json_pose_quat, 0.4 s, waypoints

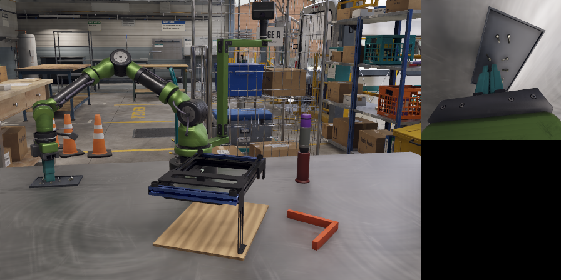R -320 -358 15, 0 0 -100, 96 -29 0, 6. Camera 859 -1052 431, -58 78 -22, 80 60 0
{"arm": {"position": [-0.320, -0.358, 0.015], "rotation": [0.001, -0.802, -0.598, -0.001], "gripper": 0.006}}

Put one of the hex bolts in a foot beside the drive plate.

{"arm": {"position": [-0.256, -0.379, 0.106], "rotation": [0.000, -0.726, -0.664, 0.176], "gripper": 0.000}}
